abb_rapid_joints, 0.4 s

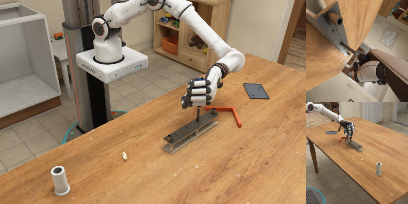R joints -15 53 72 149 -115 -106, 653 -100 161, -61 -77 -19, 79 -59 -17, 0, tips 49 92 146, 29 59 91, 8 55 93, -14 51 86, -31 49 81. Torso joints 448. Base. Camera 1228 -779 717, -60 58 -55, 69 73 1
MoveAbsJ [-14.8,52.9,72.1,148.7,-115.1,-105.6], vmax, fine, tool0;
g_MoveTo 0.0;
Set_thumb [49.4,91.5,145.5];
Set_index [29.1,58.9,90.9];
Set_middle [7.7,55.0,93.0];
Set_ring [-13.7,50.6,85.9];
Set_little [-30.6,48.9,80.9];
Set_torso [448.0];
Set_base [0.0,0.0,0.0];

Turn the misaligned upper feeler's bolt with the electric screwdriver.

MoveAbsJ [-15.2,49.4,79.1,140.0,-106.5,-108.6], vmax, fine, tool0;
Set_thumb [48.6,92.6,145.1];
Set_index [29.8,66.0,83.0];
Set_middle [7.5,64.0,85.0];
Set_ring [-15.3,61.2,77.1];
Set_little [-31.6,55.9,73.0];
